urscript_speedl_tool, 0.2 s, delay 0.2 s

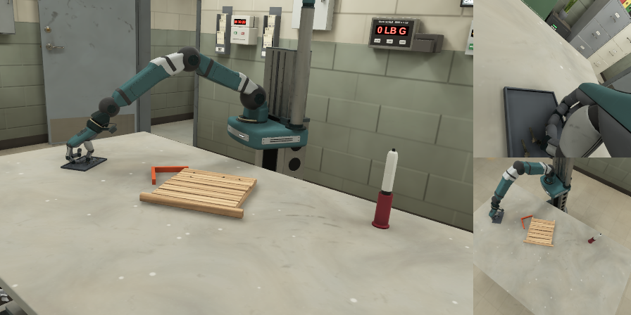R -546 502 1445, -2 100 1, -87 -1 -50, 0, tips 18 40 105, 20 53 107, 7 44 66. Base. Camera 501, 2 29 96, 100 -6 0

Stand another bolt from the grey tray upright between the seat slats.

speedl(in_tool([0.005, 0.002, -0.029, 0.00, 0.00, 0.00]), a=5)
rq_move(255)
set_thumb([0.000, 0.000, 0.000])
set_index([0.000, 0.000, 0.000])
set_middle([0.000, 0.000, 0.000])
set_base([0.000, 0.000, 0.00])
